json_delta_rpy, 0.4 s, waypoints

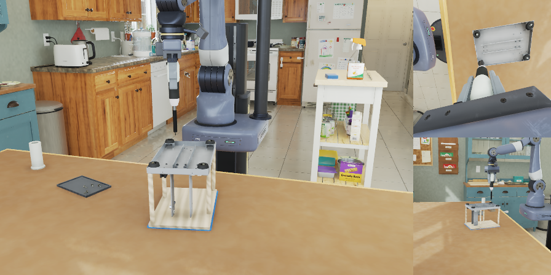R 437 -12 333, -1 0 -100, 94 35 -1, 35. Base. Camera 1422 394 484, -92 -29 -28, -30 95 0

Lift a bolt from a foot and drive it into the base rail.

{"arm": {"position": {"x": 3.7, "y": 26.6, "z": -6.1}, "rotation": {"roll": -0.2, "pitch": 0.0, "yaw": -29.8}, "grip": 0.01}, "base": {"forward": 0.0, "left": -0.2, "turn_left": 0.0}}
